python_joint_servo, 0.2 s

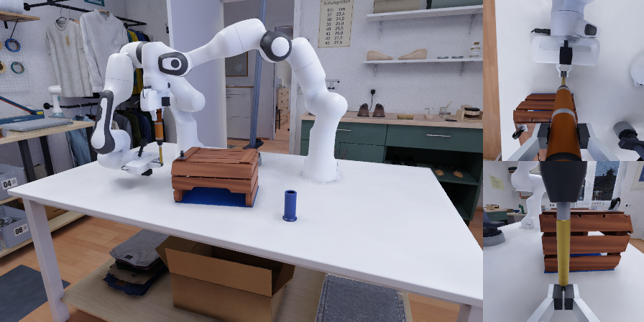R joints -17 34 0 136 64 92 9, 420 -270 94, -17 98 -4, 99 17 0, 2. L joints 56 31 5 80 -2 68 -15, 417 -258 301, 1 -3 -100, -97 -23 0, 31. Camera 1372 523 468, -88 -38 -29, -39 92 -1
right.servo_j([-0.290, 0.588, 0.002, 2.366, 1.111, 1.614, 0.165])
right.gripper.move(0.002)
left.servo_j([0.982, 0.534, 0.083, 1.401, -0.038, 1.179, -0.270])
left.gripper.move(0.031)

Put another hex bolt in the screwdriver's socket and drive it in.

right.servo_j([-0.290, 0.585, 0.002, 2.367, 1.110, 1.616, 0.167])
right.gripper.move(0.003)
left.servo_j([0.984, 0.536, 0.082, 1.396, -0.042, 1.187, -0.268])
left.gripper.move(0.000)
